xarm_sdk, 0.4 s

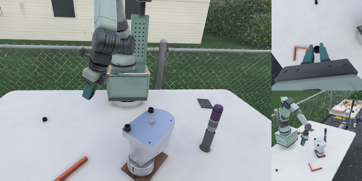R 378 -170 259, -17 -36 -92, -91 42 0, 22. Camera 923 -43 551, -89 10 -45, 9 100 4
arm.set_servo_cartesian([377.7, -170.0, 258.8, -179.9, -23.3, -115.0])
arm.set_gripper_position(198)

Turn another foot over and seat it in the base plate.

arm.set_servo_cartesian([447.7, -106.8, 267.5, -179.7, -35.6, -109.0])
arm.set_gripper_position(3)
